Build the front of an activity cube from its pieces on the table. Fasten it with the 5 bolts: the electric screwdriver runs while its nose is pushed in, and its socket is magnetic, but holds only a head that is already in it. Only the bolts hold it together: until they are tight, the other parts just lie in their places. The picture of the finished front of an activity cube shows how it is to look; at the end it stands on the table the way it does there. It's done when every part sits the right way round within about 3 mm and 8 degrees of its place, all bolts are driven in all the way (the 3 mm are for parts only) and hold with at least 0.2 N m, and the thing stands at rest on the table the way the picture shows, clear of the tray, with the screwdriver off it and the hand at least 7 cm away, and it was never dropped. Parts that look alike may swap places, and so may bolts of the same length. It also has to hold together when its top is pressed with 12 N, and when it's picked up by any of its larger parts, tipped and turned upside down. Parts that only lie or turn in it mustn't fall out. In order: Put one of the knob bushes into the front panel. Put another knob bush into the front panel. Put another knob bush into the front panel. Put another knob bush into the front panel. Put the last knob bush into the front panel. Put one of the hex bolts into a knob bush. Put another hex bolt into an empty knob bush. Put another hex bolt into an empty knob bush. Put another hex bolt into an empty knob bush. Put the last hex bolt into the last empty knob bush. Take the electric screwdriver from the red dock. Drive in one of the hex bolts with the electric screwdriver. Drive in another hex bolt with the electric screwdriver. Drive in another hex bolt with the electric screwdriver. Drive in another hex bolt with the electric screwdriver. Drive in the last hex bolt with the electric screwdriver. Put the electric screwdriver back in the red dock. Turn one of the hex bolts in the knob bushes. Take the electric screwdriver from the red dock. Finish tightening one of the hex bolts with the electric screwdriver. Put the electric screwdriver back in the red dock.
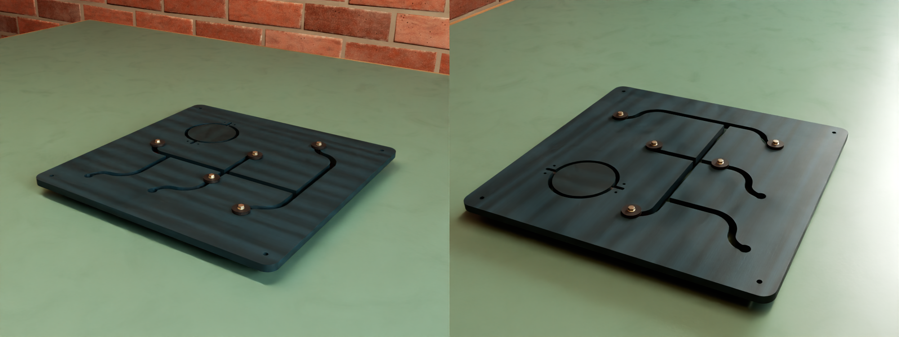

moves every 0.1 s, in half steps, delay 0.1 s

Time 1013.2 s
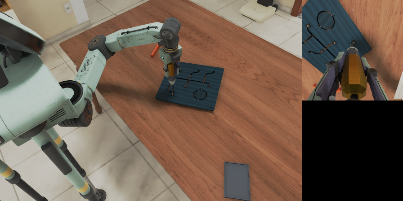C549 R498706468497599510416503446033e420679487

R500502498
hold
R498502500
R498502500
hold
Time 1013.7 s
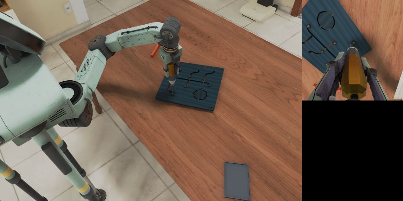C549 R498706468497599510416503446033e420679487

hold
hold
hold
hold
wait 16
R500508498
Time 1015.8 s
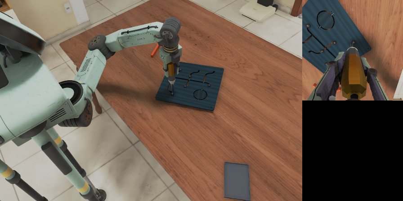C549 R498706468496599510416502446033e421679487

hold
R500508500
hold
R500508500
hold
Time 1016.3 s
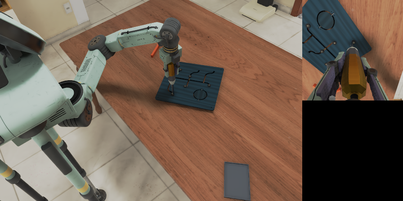C549 R498707468496599510416503446033e420679487

R500508498
R498508500
R498510500
hold
hold
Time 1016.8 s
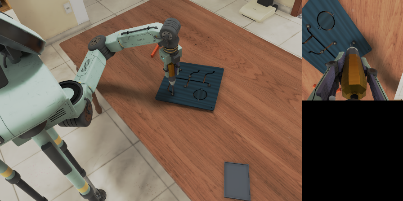C549 R498707468497599510416503446033e420680487

hold
hold
hold
hold
hold
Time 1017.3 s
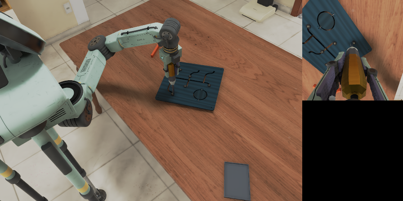C549 R498707468497599510416503446033e420680487

hold
hold
hold
hold
hold
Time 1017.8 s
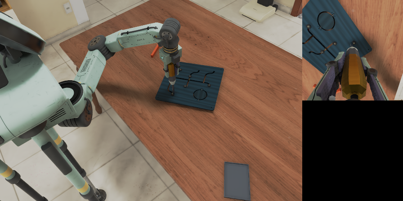C549 R498707468497599510416503446033e420680487

hold
hold
hold
hold
hold
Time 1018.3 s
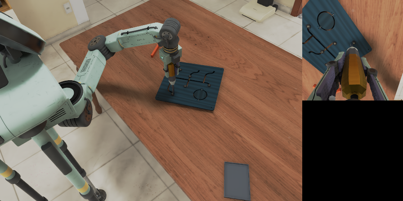C549 R498707468497599510416503446033e420680487

hold
hold
hold
hold
hold
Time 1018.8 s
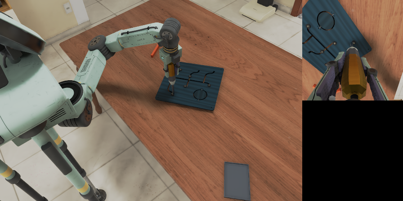C549 R498707468497599510416503446033e420680487

hold
hold
hold
hold
hold
